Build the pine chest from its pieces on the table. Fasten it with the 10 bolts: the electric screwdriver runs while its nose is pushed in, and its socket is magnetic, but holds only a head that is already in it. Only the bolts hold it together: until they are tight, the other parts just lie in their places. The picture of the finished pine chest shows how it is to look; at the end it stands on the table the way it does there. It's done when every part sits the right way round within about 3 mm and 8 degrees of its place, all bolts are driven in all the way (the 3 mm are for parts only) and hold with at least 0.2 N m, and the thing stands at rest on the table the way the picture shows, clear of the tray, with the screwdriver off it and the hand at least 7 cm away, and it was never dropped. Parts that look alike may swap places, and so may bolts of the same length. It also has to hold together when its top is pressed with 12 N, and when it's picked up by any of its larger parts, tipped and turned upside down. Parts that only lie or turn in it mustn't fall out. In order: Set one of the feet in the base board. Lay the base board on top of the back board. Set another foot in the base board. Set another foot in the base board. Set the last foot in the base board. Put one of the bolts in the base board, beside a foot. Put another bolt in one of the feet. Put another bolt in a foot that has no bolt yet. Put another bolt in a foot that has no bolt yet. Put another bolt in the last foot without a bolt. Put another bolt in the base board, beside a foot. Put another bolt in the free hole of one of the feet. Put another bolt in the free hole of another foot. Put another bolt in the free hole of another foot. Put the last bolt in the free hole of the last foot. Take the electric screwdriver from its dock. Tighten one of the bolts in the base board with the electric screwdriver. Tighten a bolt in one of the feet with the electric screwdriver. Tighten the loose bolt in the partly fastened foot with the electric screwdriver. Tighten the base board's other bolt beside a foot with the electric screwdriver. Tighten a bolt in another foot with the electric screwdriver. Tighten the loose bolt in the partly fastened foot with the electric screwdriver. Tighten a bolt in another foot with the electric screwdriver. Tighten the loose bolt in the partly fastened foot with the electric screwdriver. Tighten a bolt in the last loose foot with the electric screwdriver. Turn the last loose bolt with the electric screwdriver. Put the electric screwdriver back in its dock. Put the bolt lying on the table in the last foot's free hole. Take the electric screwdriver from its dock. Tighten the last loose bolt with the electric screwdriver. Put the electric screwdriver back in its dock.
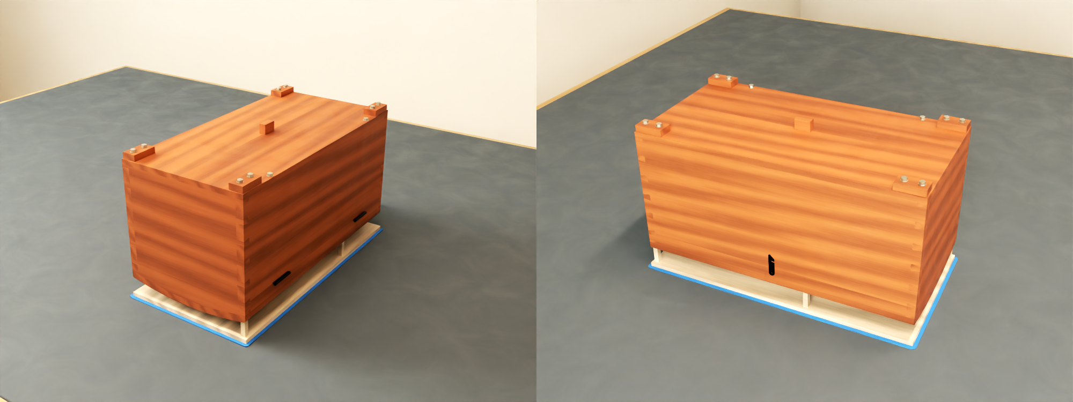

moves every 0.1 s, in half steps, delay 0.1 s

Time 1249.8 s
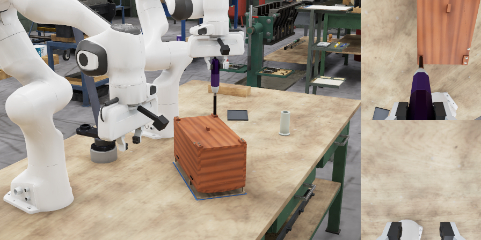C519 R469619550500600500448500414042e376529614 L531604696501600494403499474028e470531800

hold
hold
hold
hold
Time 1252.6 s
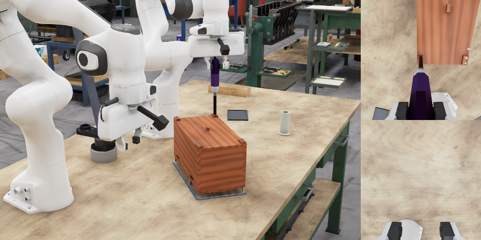C519 R469619550500600500448500414042e376529614 L531603696501600494403499474028e470531800

hold
hold
hold
hold
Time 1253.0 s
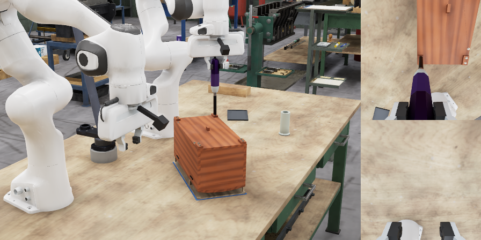C519 R469619550500600500448500414042e376529614 L531603696501600494403499474028e470531800

hold
hold
L500502500
hold
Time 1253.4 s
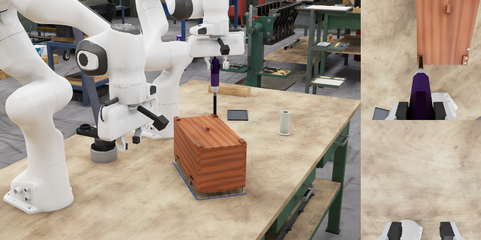C519 R469619550500600500448500414042e376529614 L531603696501600494404500474028e470531800

hold
hold
hold
hold
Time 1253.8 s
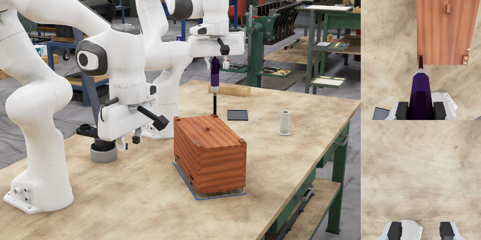C519 R469619550500600500448500414042e376529614 L531603696501600494403500474028e470531800

hold
hold
hold
hold
